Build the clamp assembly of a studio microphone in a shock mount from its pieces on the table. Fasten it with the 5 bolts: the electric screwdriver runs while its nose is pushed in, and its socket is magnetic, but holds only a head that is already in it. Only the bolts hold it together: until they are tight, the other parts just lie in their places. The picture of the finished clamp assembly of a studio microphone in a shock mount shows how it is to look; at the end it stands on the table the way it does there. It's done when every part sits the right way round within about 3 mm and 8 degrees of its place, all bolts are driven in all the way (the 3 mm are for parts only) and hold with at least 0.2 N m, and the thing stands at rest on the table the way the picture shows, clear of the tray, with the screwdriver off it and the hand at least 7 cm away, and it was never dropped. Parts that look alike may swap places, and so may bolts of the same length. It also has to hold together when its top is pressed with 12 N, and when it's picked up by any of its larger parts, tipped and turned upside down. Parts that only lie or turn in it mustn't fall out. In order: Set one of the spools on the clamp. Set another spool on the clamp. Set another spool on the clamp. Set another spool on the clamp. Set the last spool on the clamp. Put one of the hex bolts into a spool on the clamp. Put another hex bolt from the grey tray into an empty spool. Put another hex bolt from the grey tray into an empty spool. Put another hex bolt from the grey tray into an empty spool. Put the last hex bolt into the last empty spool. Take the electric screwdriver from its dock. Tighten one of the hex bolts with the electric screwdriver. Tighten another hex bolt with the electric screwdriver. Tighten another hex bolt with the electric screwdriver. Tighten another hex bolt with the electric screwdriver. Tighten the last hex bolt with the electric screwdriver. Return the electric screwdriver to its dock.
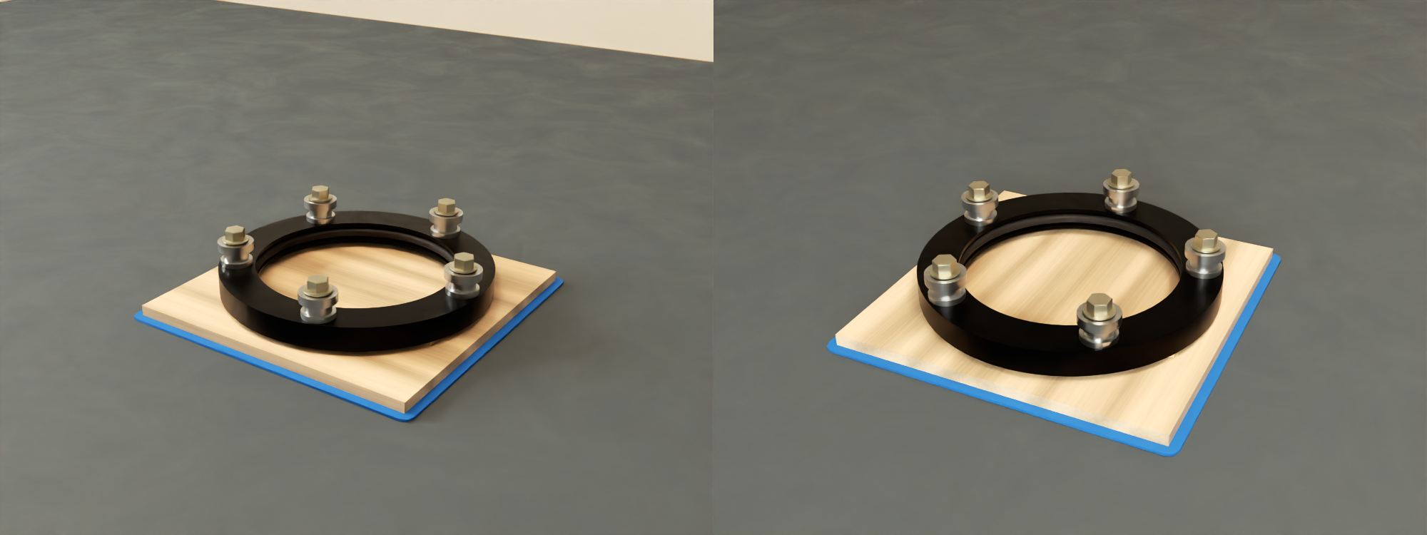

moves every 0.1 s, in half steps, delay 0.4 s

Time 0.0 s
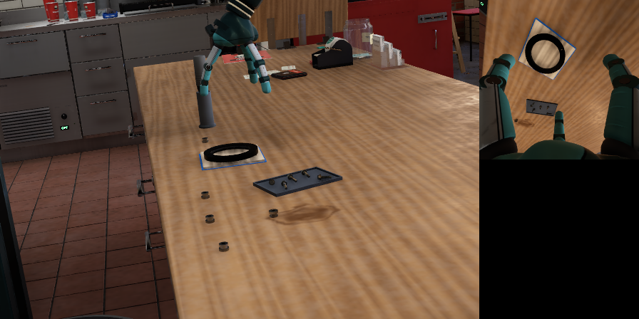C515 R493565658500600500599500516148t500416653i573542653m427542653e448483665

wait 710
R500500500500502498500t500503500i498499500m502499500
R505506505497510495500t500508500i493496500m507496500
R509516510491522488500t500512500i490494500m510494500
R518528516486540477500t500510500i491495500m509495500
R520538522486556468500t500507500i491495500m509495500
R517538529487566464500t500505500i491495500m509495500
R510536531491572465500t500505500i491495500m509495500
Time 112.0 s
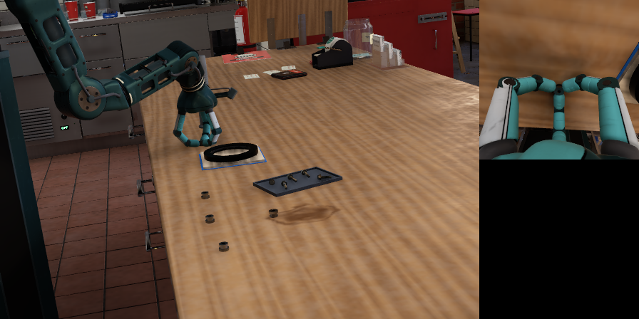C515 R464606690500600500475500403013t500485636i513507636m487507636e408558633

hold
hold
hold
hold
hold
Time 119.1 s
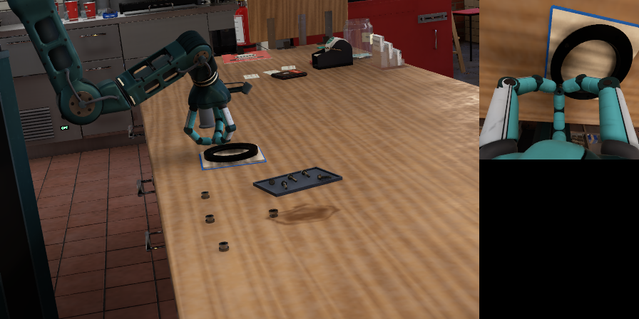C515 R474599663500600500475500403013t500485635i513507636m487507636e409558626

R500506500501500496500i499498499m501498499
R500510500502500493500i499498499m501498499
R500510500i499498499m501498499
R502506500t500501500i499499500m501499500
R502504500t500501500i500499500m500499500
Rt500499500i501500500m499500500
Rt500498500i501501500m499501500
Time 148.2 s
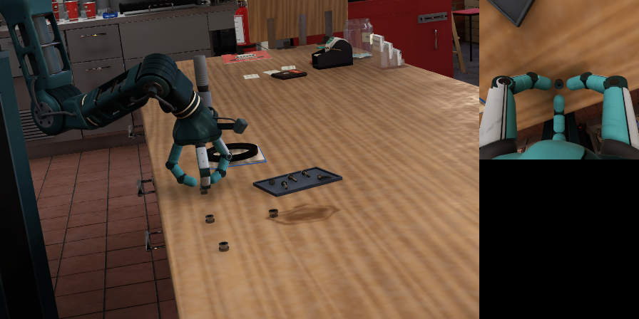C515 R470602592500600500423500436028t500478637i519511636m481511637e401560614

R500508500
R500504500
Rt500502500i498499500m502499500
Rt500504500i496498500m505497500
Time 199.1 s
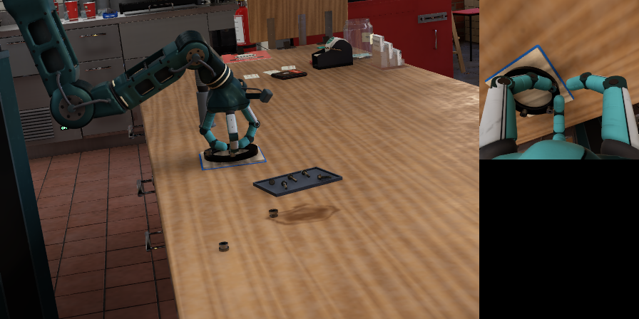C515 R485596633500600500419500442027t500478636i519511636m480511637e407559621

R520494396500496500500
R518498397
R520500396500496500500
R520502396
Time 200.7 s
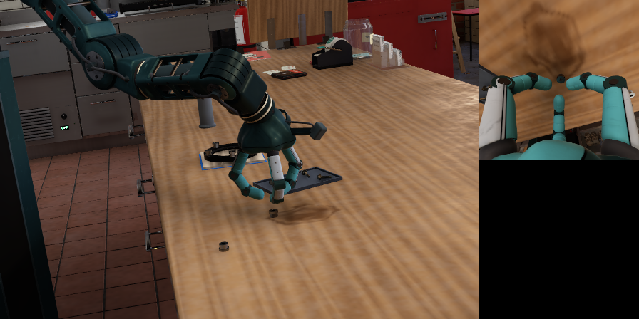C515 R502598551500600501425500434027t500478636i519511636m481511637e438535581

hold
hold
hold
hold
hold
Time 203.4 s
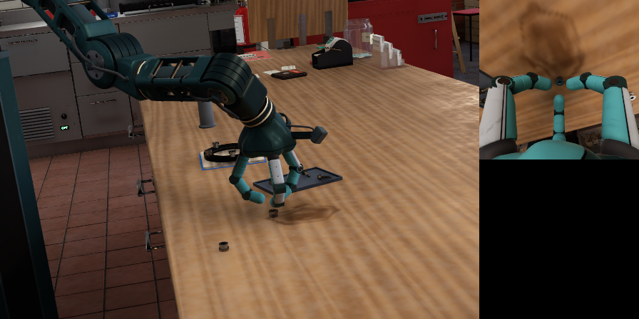C515 R502600551500600500425500434027t500478636i519511636m481511637e438534581

R500508500
hold
hold
Rt500504500i496498500m504498500
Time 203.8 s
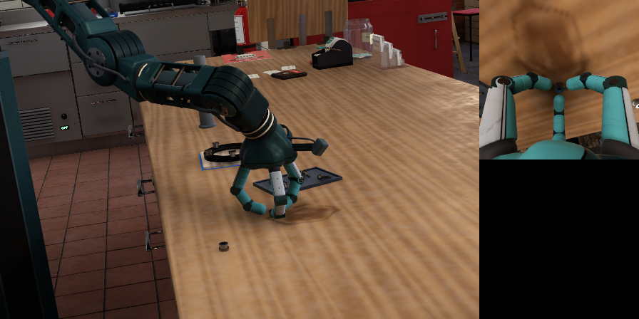C515 R502605550500600500425500434027t500478636i519511636m481511637e439533580

hold
Rt500504500i496498500m504498500
Rt500504500i496498500m504498500
Ri496498500m504498500
Rt500503500i496498500m504498500
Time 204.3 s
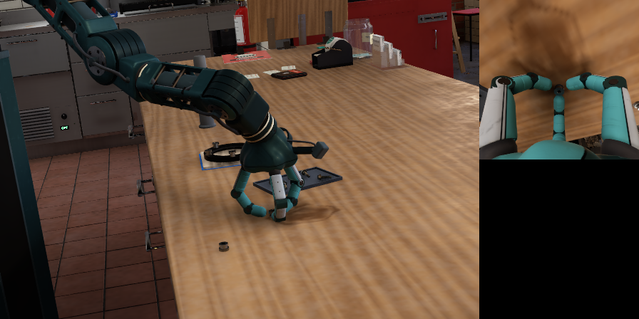C515 R502606550500600500425500434025t500479636i518510636m482510636e439533580

Rt500499500i499500500m501500500
Rt500501499i498499498m502499498
Ri497498498m503498498
Rt500502499
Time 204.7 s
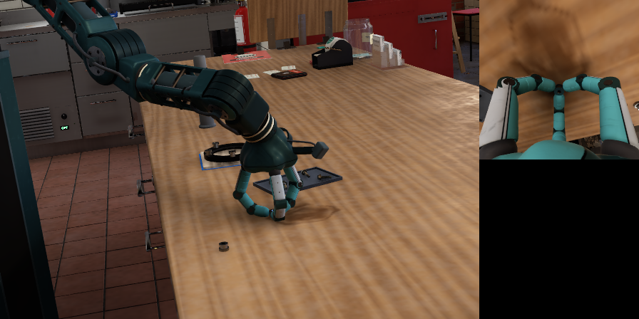C515 R502606550500600500425500434014t500484636i513508636m487508636e439533580

Rt500502499
hold
hold
hold
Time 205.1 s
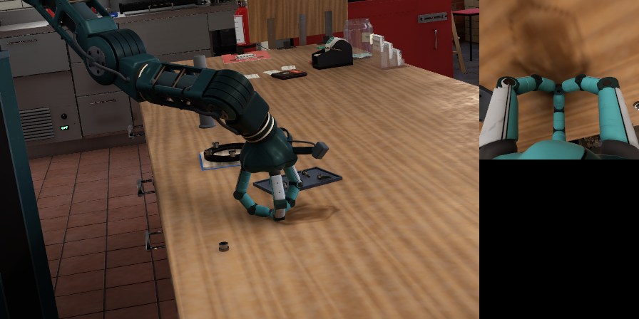C515 R502606550500600500425500434013t500484636i512507636m487507636e439533580

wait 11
Ri498498499
Ri498498499m502498499
Ri498498499m502498499
Ri498498498m502498498
Ri498498498m502498498
Ri498498499m502498499
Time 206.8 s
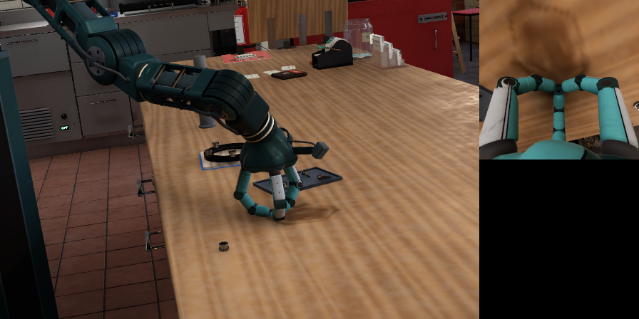C515 R502606550500600500425500434013t500485636i512507636m488507636e439533580

Ri498498499m502498499
Ri498498499m502498499
Rt500502499i498498499m502498499
Ri498498499m502498499
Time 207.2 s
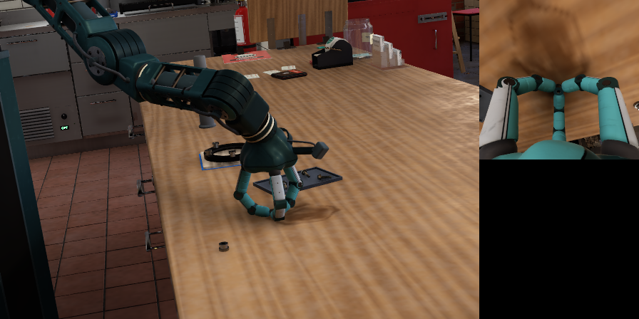C515 R502606550500600500425500434013t500485636i512507636m488507636e439533580

Ri498498499m502498499
Ri498498499m502497499
Ri498498499m502497499
Ri498498499m502497499
Ri498498498m502497498
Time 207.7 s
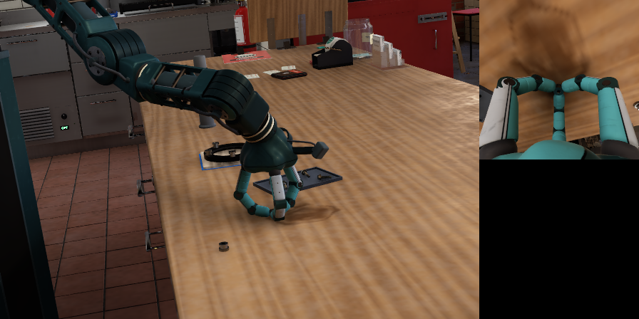C515 R502606550500600500425500434013t500485636i512507636m488507636e439533580

Ri498498498m502497498
R500496500i498498498m502497498
R500484500i498498499m502498499
R501466504i498498499m502498499
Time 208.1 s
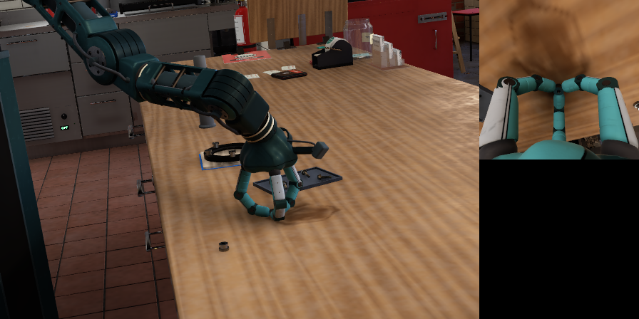C515 R502606550500600500425500434013t500485636i512507636m488507636e439533580

R499444515i499498499m502497499
R499438537i498498499m502497498
R496456569i498498499m502497498
R494476594i498497499m502497498
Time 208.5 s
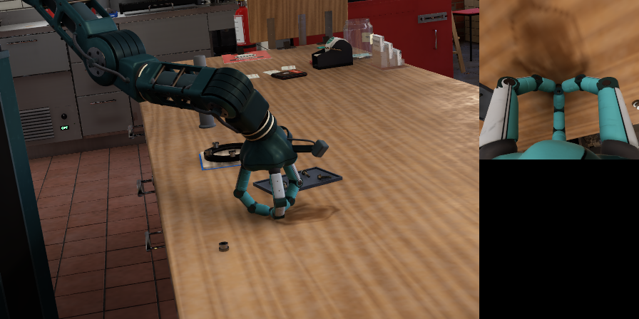C515 R502604550500600500425500434013t500485636i512507636m488507636e439533580

R494484602i498497498m502497498
R494488602502498501500i498497498m501497498
R494490600i498497498m501497498
R496492600502500500500i498497499m501497499
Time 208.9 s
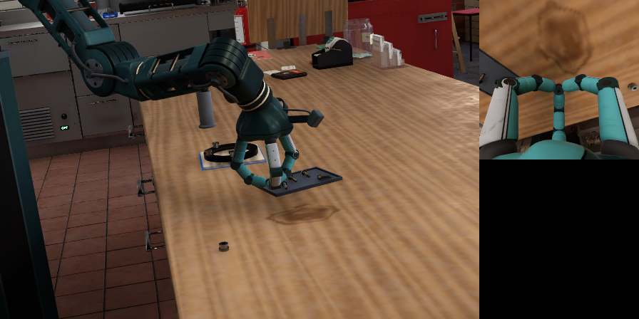C515 R502593558501600500425500434013t500485636i513507637m488507636e435540586

R496494602i499497499m502497499
R494496602i499497499m502497499
R494498600502500500500i498497498m502497498
R496502600i498497498m501497498
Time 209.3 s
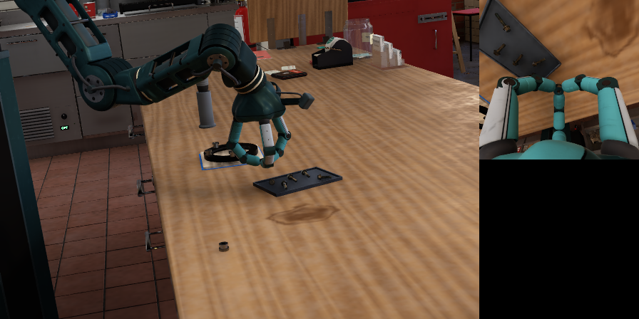C515 R500590581500600500425500434013t500485636i512507636m488507636e430548599

R496504600i498497498m501497498
R494508602i499497498m501497499
R492510603502500500500i499497498m501497499
R492512601i499497499m501497499
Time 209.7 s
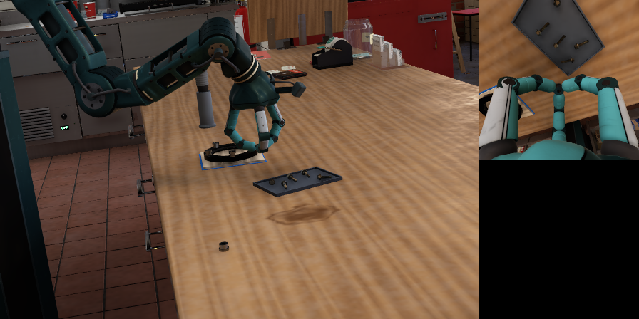C515 R499589604501600501425501434013t500485636i512507637m488507636e425553609

R492512601502500500500i499497499m502497499
R494516594i499497499m502497499
R497524579502500500500t500502499i498497498m502497498
R497528556i498497498m502497498
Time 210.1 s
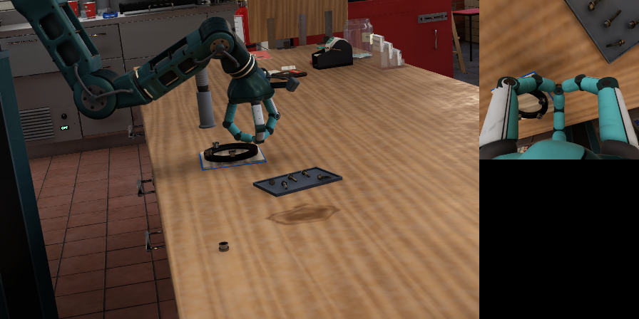C515 R498590623501600501425501434013t500485636i512507636m488507636e421555618

R498528525i498497498m501497498
R499520506i498497499m501497499
R500510500i499497499m501497499
R500502498i499497499m501497499
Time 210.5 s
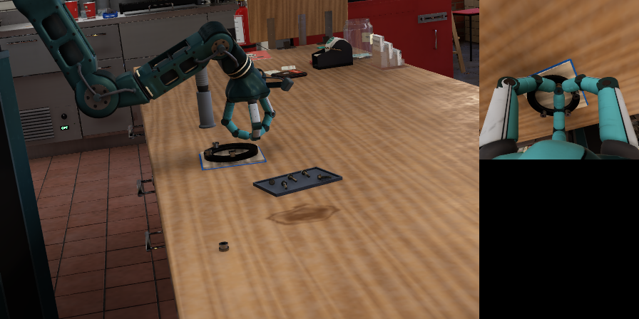C515 R496594647501600502425502434013t500485636i512507636m488507637e419555624

Ri498497498m502497498
Ri498497498m502497498
Ri498497498m502497498
Ri498497498m501497498
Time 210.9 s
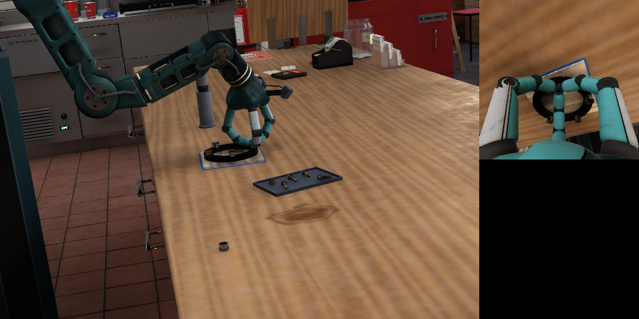C515 R496599650501600502425502434013t500485636i512507636m488507636e418556625

Ri499497498m501497498
Ri499497499m501497499
Ri499497499m501497499
Ri498497499m501497499
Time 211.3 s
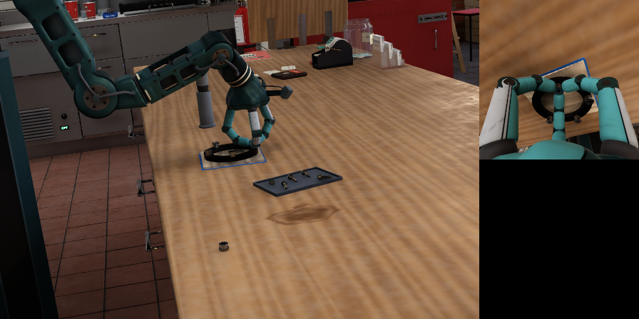C515 R496599650501600503425503434012t500485636i512507636m488507636e418556625

Ri498497499m502497499
Ri498497498m502497499
Ri498497498m502497499
Ri498497498m502497498
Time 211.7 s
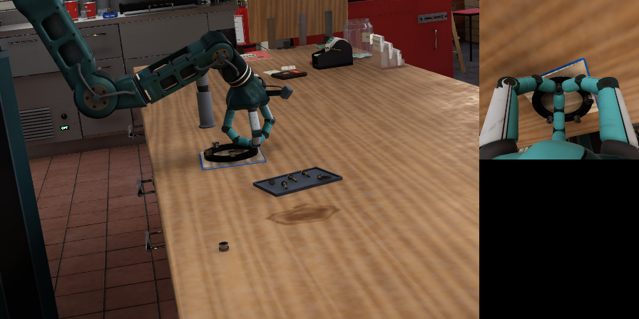C515 R496599650501600503425503434013t500485636i512507636m488507636e418556625

Ri499497498m502497498
Ri499497498m502497498
Ri499497498m501497498
Ri498497498m501497498
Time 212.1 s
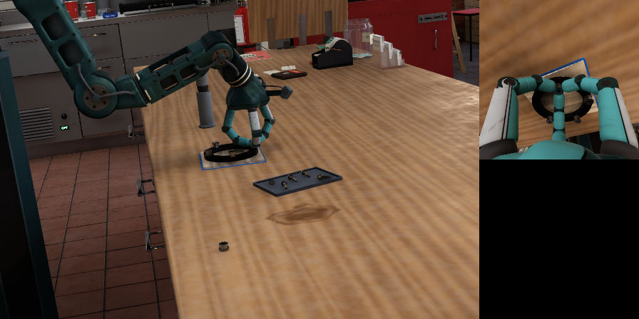C515 R496599650501600503425503434012t500485636i512507636m488507637e418556625

Ri498497499m501497499
Ri498497499m502497499
Ri499497499m502497499
Ri499497498m502497498
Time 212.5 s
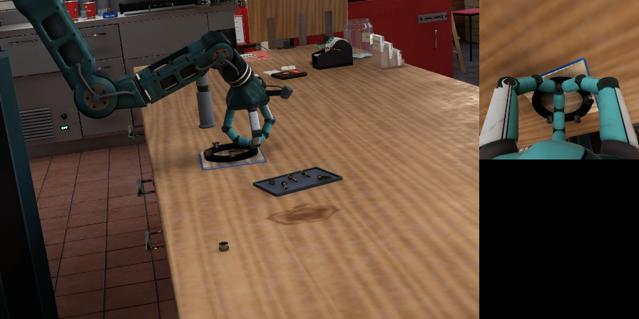C515 R496599650501600503425503434012t500485636i512507636m488507636e418556625

Ri498497498m502497498
Ri498497498m502497498
Ri498497499m501497499
Ri499497499m501497499
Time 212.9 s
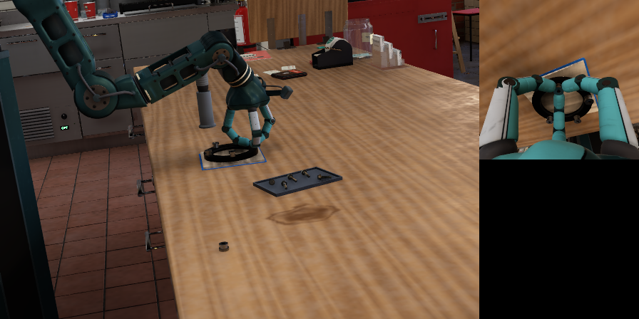C515 R496599650501600503425503434012t500485636i512507636m488507636e418556625

Ri498497499m501497499
Ri498497498m502497498
Ri498497498m502497498
Ri498497498m502497498
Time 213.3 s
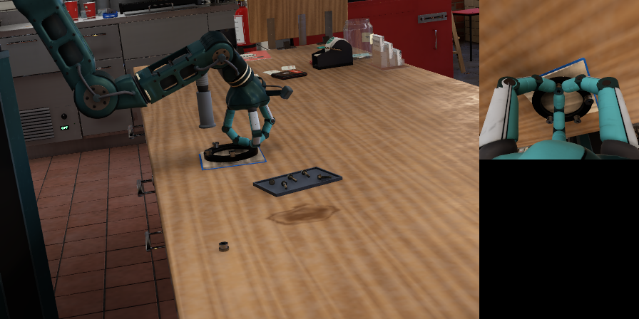C515 R496599650501600503425503434012t500485636i512507636m488507636e418556625

Ri499497498m501497498
Ri499497498m501497498
Ri499497499m501497499
Ri498497499m501497499
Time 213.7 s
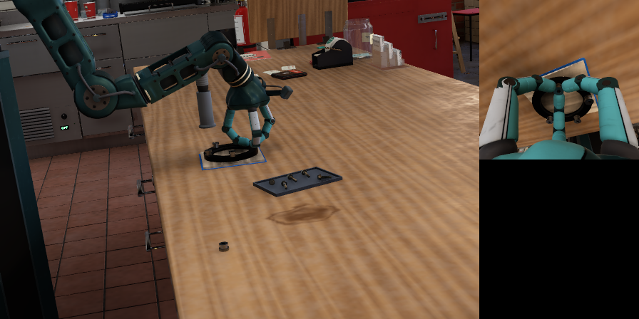C515 R496599650501600503425503434012t500485636i512507636m488507636e418556625

R500504500498500500500i498497499m502497499
R502508500494500501500i498497499m502497499
R502510501i499497498m502497498
R502508501i499498498m501498498
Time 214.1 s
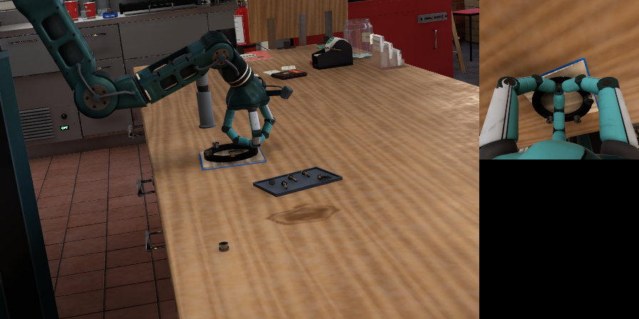C515 R496599650501600503425503434012t500485636i512507636m488507636e418556625

R500506500t500501500i499499500m500499500
Rt500499500i500500501m499500500
Ri501501500m499501500
Rt500498500i502501500m498501500
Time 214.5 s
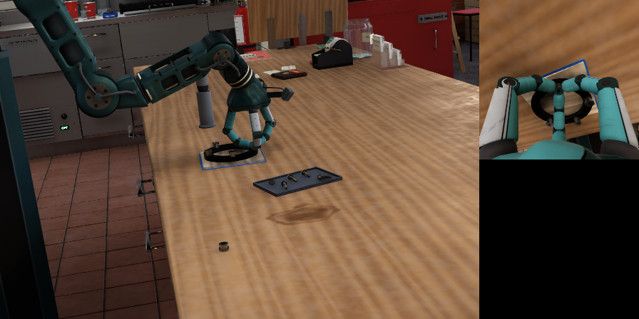C515 R496600650500600500425500434012t500485636i512507636m488507636e419556626

Rt500497500i503502500m498501500
Rt500495500i506503500m495503500
Ri506503500
Ri504502500
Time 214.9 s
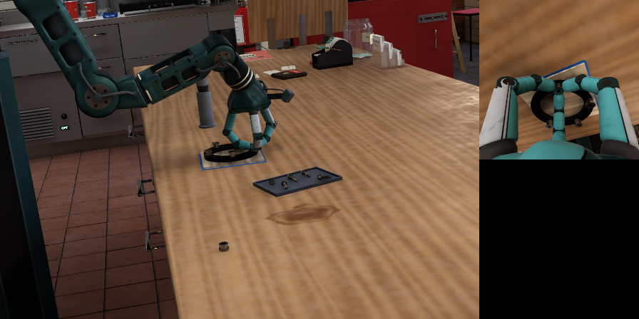C515 R496601650500600500425500434015t500484636i513508637m486508636e419556626

Ri501501500
hold
hold
hold
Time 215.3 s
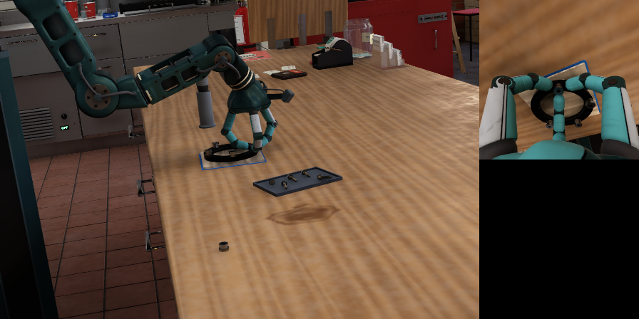C515 R496601650500600500425500434026t500479636i519511636m482510636e419556626

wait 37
R500492500
R500480498
R496472476500504500500
R493472446502510500500
R489478422505516497500
R487484406505518497500
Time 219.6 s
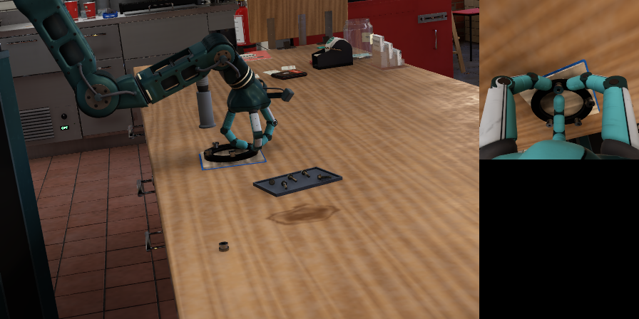C515 R496600650500600500425500434027t500478636i519511636m481511636e419556626

R486490401503520497500
R489492398503520497500
R488494400506520499500
R487492398505520497500
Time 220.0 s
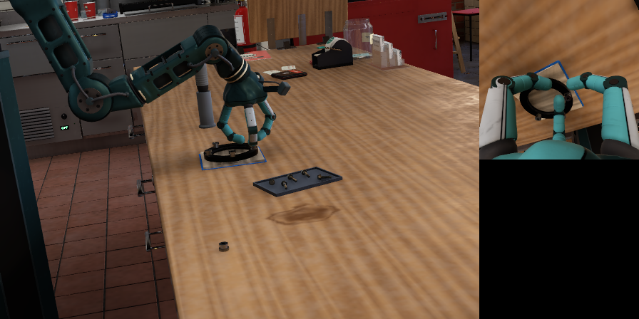C515 R494594637502600503419503441027t500478636i519511636m481511636e416557622

R487494398505520497500
R489494398506520499500
R489496398504520499500
R487498398504520499500
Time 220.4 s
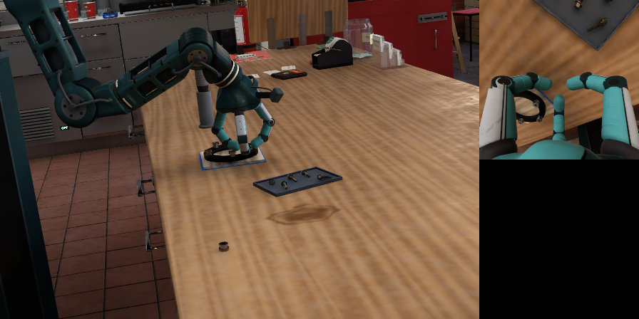C515 R492592615505600507411508454027t500478636i519511636m481511636e412558616

R487498398506520499500
R487500398506520499500
R487502398506520499500
R487504398506520499500
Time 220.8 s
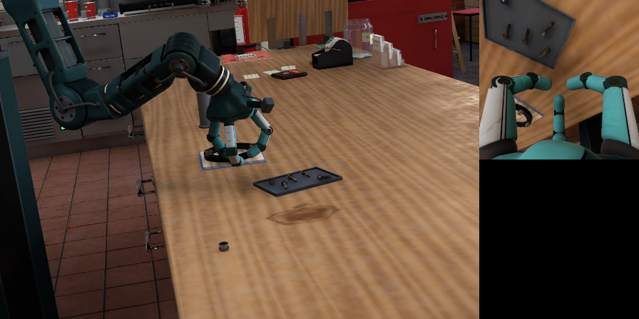C515 R489591592508599510406511469027t500478636i519511636m481511636e412557610

R487506398506520499500
R487508398506520499500
R487510398506520499500
R488510400506520499500
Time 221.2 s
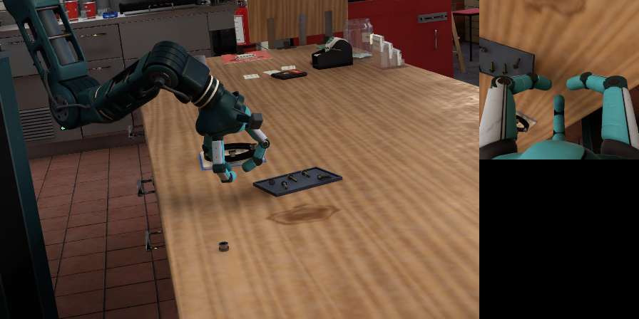C515 R487591569511598514402514484027t500478636i519511636m481511636e414555601

R488510400506520501500
R488510400506520501500
R489508406506518499500
R491508414506518499500
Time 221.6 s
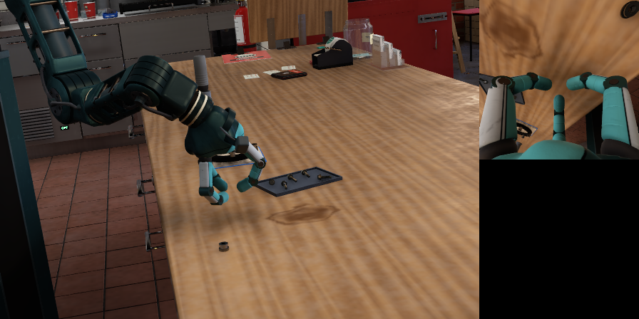C515 R484593549514597517401515498027t500478636i519511636m481511636e417550589

R493512440504512501500
R497518472500506502500
R500516492
hold
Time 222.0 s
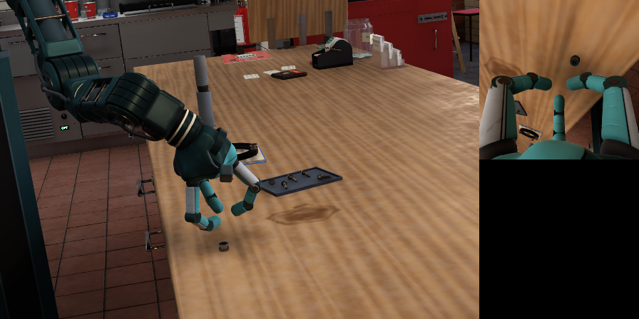C515 R482595525518596521402515515027t500478636i519511636m481511636e419541574

R500500500
hold
hold
hold
